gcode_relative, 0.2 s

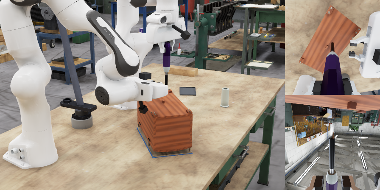R 425 -65 285, 25 96 -7, -97 25 -1, 25. L 442 -3 415, 0 0 -100, -26 -97 0, 28. Camera 1131 -1455 757, -46 83 -32, 88 48 -1

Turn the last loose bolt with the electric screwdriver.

T2 G91 G1 X0.0 Y0.0 Z0.0 A0.0 B0.0 C0.0 S0.0
